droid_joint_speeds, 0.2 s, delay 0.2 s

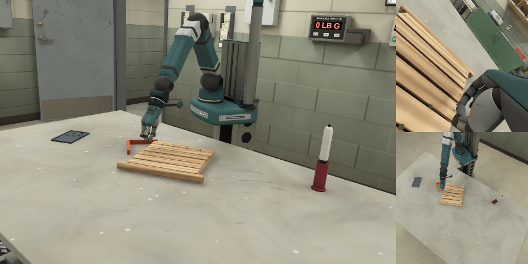R joints -37 29 110 3 -7, 508 356 56, 5 -5 -100, 74 68 1, 0, tips 18 40 106, 19 53 107, 7 43 69. Torso joints 508. Base. Camera 905 1599 501, -42 -86 -29, -90 42 6

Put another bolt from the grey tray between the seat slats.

[-0.17, 0.07, 0.11, -0.18, -0.03, 1.00, 0.000, 0.000, 0.000, 0.000, 0.000, 0.000, 0.000, 0.000, 0.000, 0.000, 0.000, 0.000, 0.00]
